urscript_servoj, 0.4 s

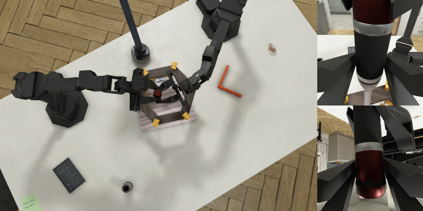R joints 57 -9 81 -2 48 1, 320 -75 423, 48 71 -50, -83 56 -1, 30. L joints 52 18 70 67 46 108, 318 -80 358, -8 -97 -25, -100 9 -1, 30. Camera 515 -192 1414, -16 10 -98, 50 87 0
servoj([0.9981, -0.1583, 1.4156, -0.0271, 0.8431, 0.0228]) # right
rq_move(140) # right
servoj([0.9100, 0.3083, 1.2200, 1.1718, 0.7945, 1.8771]) # left
rq_move(140) # left

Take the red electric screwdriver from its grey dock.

servoj([0.9988, -0.1643, 1.4170, -0.0292, 0.8364, 0.0259]) # right
rq_move(41) # right
servoj([0.9101, 0.3143, 1.2180, 1.1690, 0.7945, 1.8793]) # left
rq_move(157) # left
